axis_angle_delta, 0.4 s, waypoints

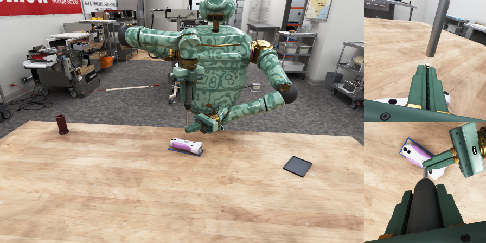R 492 -116 1010, 0 0 -100, -50 87 0, 32. L 487 -110 858, 63 -77 -6, -77 -64 0, 2. Base. Camera 1326 -76 1326, -89 -6 -45, -8 100 1

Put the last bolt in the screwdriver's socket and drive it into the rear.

right position: 0.0 0.0 0.1; rotation: 0.84 0.54 -0.01 0.1; gripper: 2.2
left position: 0.1 0.2 0.3; rotation: 0.50 -0.03 0.87 0.2; gripper: 0.0
base: 0.0 0.0 0.0
